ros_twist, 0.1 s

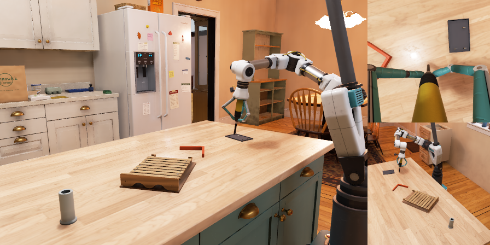R 589 -8 129, 18 -5 -98, -75 -65 -10, 20, tips 0 -17 166, 15 7 166, -13 7 166. Base. Camera -199 1302 446, 65 -73 -20, -75 -66 -1

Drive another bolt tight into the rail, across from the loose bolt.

twist: {linear: {x: 0.049, y: -0.153, z: -0.028}, angular: {x: 0.17, y: 0.12, z: -1.14}}
gripper: {position: 0.005}
thumb: {thumb_x: 0.000, thumb_y: 0.000, thumb_z: 0.000}
index: {index_x: 0.000, index_y: 0.000, index_z: 0.000}
middle: {middle_x: 0.000, middle_y: 0.000, middle_z: 0.000}
cmd_vel: {linear: {x: 0.000, y: 0.000}, angular: {z: 0.00}}
